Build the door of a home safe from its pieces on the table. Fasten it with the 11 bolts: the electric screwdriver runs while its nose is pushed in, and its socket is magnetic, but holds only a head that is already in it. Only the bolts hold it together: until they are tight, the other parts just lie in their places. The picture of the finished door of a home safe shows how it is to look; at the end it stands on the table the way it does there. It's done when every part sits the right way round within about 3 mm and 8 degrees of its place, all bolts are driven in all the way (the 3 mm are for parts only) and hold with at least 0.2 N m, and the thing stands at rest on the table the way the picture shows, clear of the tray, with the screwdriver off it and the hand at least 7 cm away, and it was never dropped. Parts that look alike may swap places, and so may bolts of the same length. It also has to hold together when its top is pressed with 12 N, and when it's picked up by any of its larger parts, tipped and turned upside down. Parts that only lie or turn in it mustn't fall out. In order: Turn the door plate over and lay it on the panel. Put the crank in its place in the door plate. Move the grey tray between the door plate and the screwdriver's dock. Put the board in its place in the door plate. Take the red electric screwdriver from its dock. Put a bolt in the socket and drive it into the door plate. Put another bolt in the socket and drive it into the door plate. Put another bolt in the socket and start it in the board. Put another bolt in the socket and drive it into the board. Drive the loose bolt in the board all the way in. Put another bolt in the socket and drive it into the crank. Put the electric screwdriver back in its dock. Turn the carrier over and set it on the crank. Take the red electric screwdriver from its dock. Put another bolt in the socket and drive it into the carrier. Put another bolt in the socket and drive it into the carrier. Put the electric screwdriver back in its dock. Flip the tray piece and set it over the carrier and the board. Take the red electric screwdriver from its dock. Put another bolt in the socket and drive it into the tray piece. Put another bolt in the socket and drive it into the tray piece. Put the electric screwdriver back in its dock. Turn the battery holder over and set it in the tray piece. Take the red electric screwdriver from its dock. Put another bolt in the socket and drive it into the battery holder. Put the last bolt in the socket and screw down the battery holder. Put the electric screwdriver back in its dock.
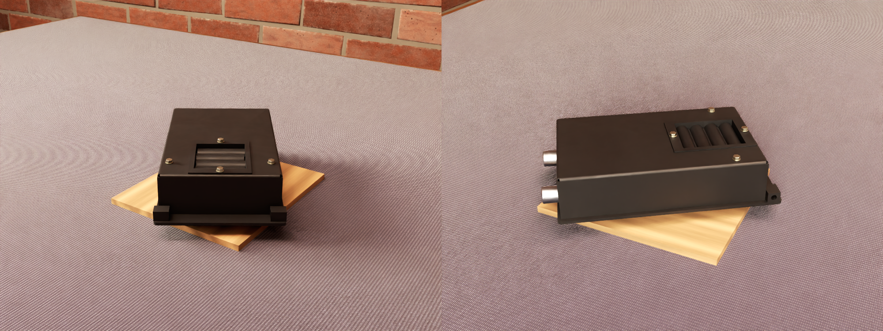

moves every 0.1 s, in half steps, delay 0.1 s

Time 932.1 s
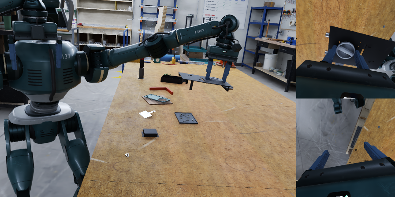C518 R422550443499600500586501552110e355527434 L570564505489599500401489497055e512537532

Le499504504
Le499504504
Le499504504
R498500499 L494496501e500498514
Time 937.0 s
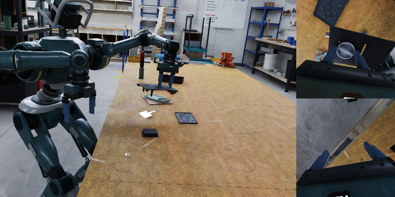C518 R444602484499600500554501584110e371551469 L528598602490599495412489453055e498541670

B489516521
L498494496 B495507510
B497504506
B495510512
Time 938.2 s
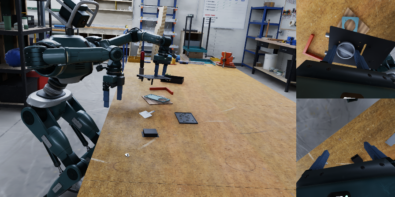C518 R468602530499600499534501594110e400551498 L523598663492599493425489435055e478541723

B498505507
B497511514
B494520524
B492527531
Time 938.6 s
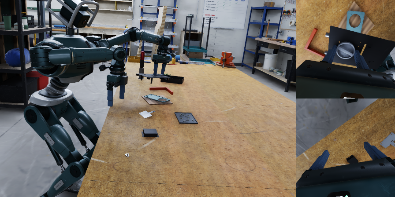C518 R471603535499600500531501595110e404551502 L522598670492599493427489433055e476541729

B491530534
B491530535
B492527532
B494522526
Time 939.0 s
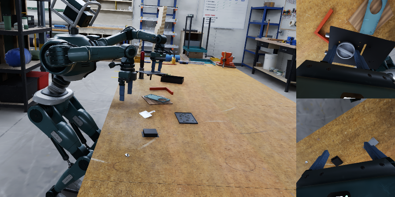C518 R481602558499600499521501598110e417551517 L518598696493599492434489426055e466541750

B496514517
B498506508
B499504506
B499510511
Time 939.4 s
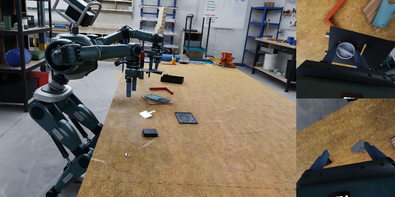C518 R485602570499600499516501599110e425551527 L514598711493599491439489422055e459541762

B498519520
B497526528
B497529533
B496530534
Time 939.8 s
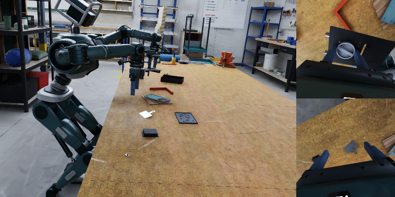C518 R490603583499600499510501599110e431551536 L511598725494599491443489419055e453541773

B496529533
B497525528
B498518521
B499510511
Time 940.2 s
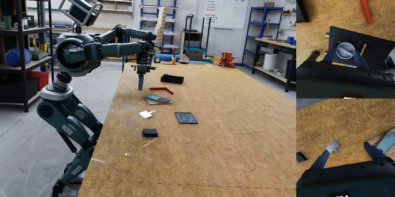C518 R496602606499600499500501600110e443551553 L504598750494599490451489413055e441541791

hold
hold
hold
hold
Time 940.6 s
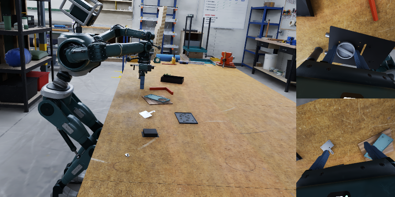C518 R498603610499600499498501600110e445551557 L502598754495599490453489413055e439541795

hold
hold
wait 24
R499498502503504499500 L498490499
R498498506506512502500 L498480499
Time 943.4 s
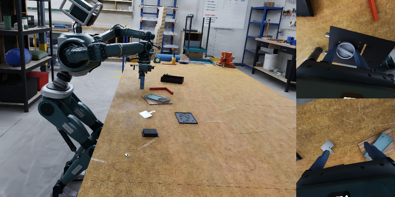C518 R498602610499600499498501600110e445551557 L502598754495599490453489412055e439541795

R498496513511524502460 L498468496497500501500
R499492523519538503460 L497460493496498502500
R500488529526550505460 L496458481489494505500
R501486534529560510460 L496458459479490510500
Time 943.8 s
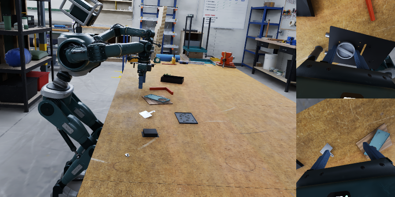C518 R497602614499600508516492598100e444552556 L502593754494599489453488412055e438539794

R500486536532562514460 L494470441471484514500
R499484538533562519460e487504491 L492486425463480516500
R498484535532560521460 L490494414456480516500e509516501
R499484533531556523460 L489494404451478516500
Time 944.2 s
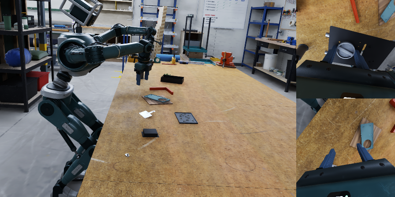C518 R497598621497595531559476577064e442553555 L501587741488594468466466412055e441540793

R498484532530554527467 L490494402451478516500
R499484533531556533500 L491496405451480513500
R498482535532554535500 L493494406450482510500
R498482535532552538500 L494494407448482509500
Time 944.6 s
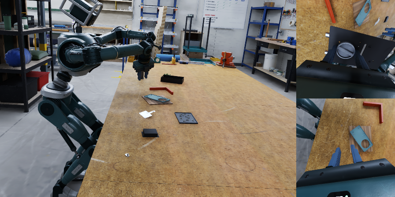C518 R498594630497583556592481533023e439555553 L499587718486572432486431429055e442548795

R498482535532550543500 L496492408447484508500e506540506
R499482533531548547500 L495490413448486506500
R498482532530544549500 L494490415449486505500
R498482535532542550500 L494492412447486503500
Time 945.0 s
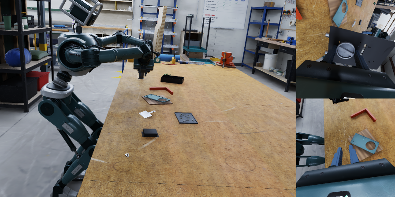C518 R497590638496566575599511495022e438558552 L498586698492541409497409459055e444558795

R500482536532538553500 L494492419448488502500
R499480533531534554500 L495490432457490500500
R498478532532530557500 L495490446467492499500
R496478531531528559500e502506501 L494492462477496499500
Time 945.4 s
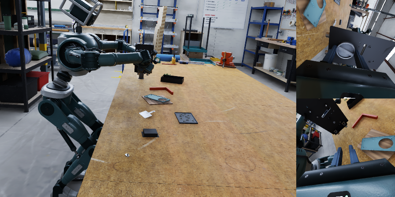C518 R497587644497548588585547477022e438560551 L497585684500511401501401489055e447569793

R499478531531524562500 L496496478484498499500
R499476531531520562500
R497478529531516562500
R498480528528512559500
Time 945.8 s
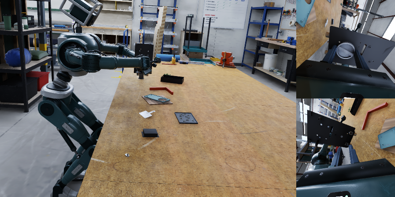C518 R497582651497525597549585480022e439562552 L497585678502500400501400500055e449576791

R500482529525508553500
R499484533522504546500
R498488539517502535500
R497492544511502519500e523502515
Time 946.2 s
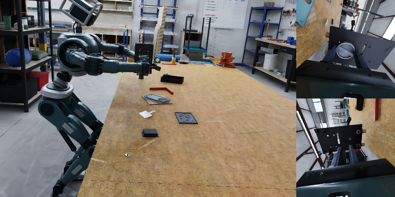C518 R497578658497505600510599496022e442566554 L497585678502500400501400500055e449576791

R497496544506502509500
R500498540
R499500533
R497500522
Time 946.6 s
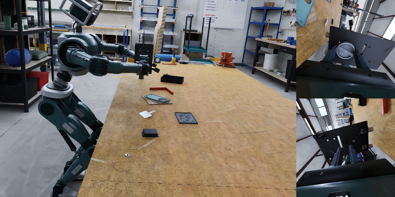C518 R497577668498499600499600501022e448567558 L497585678502500400501400500055e449576791

R498500511
hold
hold
R500500500
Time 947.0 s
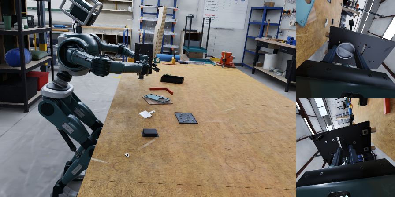C518 R497577670498499600500600501022e449567558 L497585678502500400501400500055e449576791

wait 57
R499500504
R500502507
R501502510
R501500510501502498500
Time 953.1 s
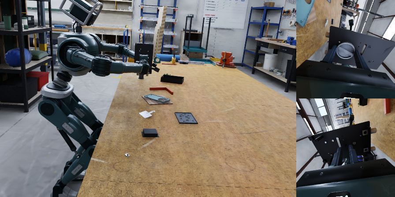C518 R497577672498499600500600501022e450567559 L497585678502500400501400500055e449576791

R501500510
R499500509
R499500509
R499498509
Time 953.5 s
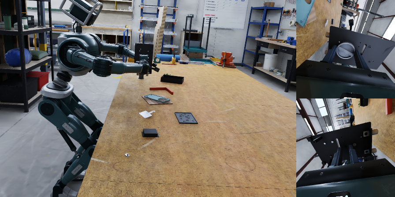C518 R497577674499498600501600502022e451568560 L497585678502500400501400500055e449576791

R499498509
R501500510
R498500511
R499500509
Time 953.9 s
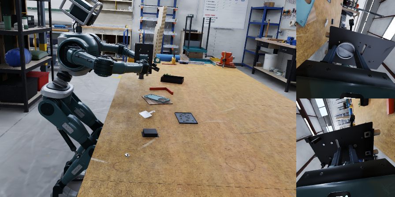C518 R497577676499498600500600502022e452568561 L497585678502500400501400500055e449576791

R499500509
R501500510
R501500510
R500498507
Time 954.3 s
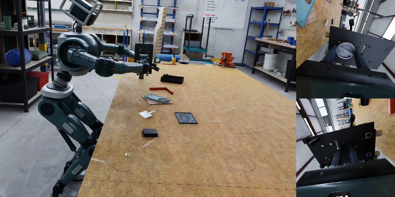C518 R497577678499498600500600502022e453568562 L497585678502500400501400500055e449576791

R498500499 L498498499
hold
hold
R500498500 L500496500
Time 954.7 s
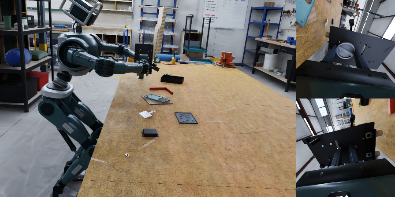C518 R497577678499499600500600501022e453568562 L497585678502500400501400500055e449576791

hold
hold
hold
R500500500500500500478
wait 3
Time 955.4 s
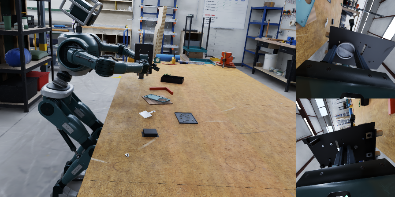C518 R497577678499498600500600502007e453569562 L497585678502500400501400500055e449576791

hold
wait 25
L500498500500500500517
hold
hold
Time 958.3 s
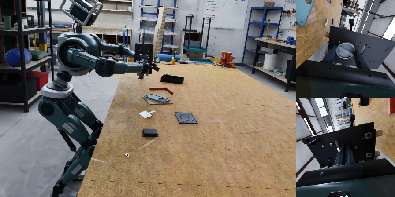C518 R497578678499499600500600501007e453569562 L497584678502500400501400500061e449576791

hold
hold
hold
hold
hold
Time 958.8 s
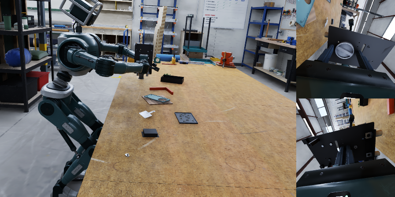C518 R497578678499499600500600501007e453568562 L497584678502500400501400500072e449576791

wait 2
L499500504
L500500514
L498500528
R498496496 L500500540
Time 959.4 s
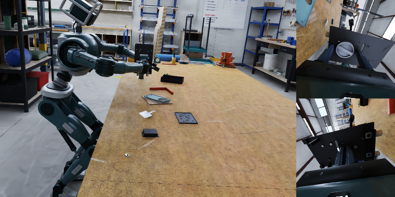C518 R497578678499499600500600501007e453568562 L497585681502500400501400500072e447576793

R499498490500500500500 L500502548502500497500
R503502478496498499500 L500504548505500489500
R506508470491496499500 L499506545511502481500
R510514471484492499500 L497508541518504466500
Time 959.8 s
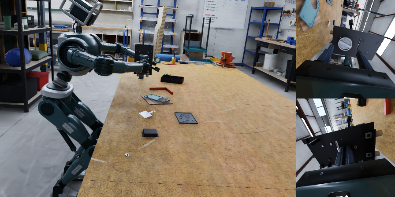C518 R498579673497503600501600497007e452566561 L497585692502504400493400496072e441574797

R515526474472488498500 L496510538525506452500
R524536478462486496500 L499512538530510441500
R528542480458482494500 L500514536531512439500
R529546481457478493500 L499514533530516441500
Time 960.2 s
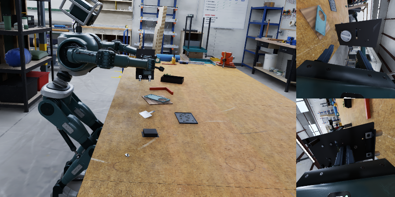C518 R501586668489526596504596474007e454559563 L496588699501522402458411480072e438571800

R528546480455478492500 L498512532532520442500e491474506
R526540479456478490500 L499512533532522442500
R526538479458474487500 L498512535532526444500
R529542478459472485500 L500514536531530446500
